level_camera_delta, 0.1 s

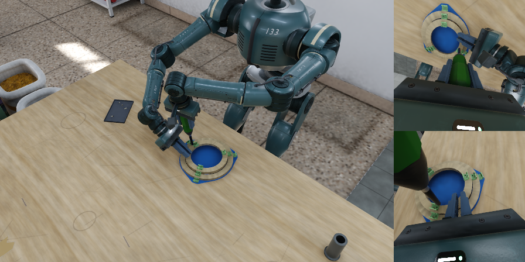R -67 949 809, 67 64 -36, -48 0 -88, 7. L -62 800 821, 9 98 20, -87 -2 49, 33. Base. Camera 1759, -2 72 70, 100 3 0

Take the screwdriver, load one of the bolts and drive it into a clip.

R500500500500500500501 L502501504501500500467
